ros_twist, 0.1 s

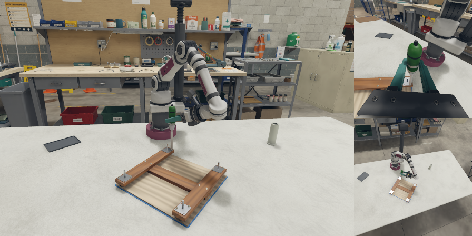R 252 29 943, -70 -59 -41, -65 76 0, 31. Camera 1093 -66 1278, -92 13 -36, 13 99 2

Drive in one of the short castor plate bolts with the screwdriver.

twist: {linear: {x: 0.000, y: 0.005, z: -0.018}, angular: {x: 0.00, y: 0.00, z: 0.00}}
gripper: {position: 0.000}
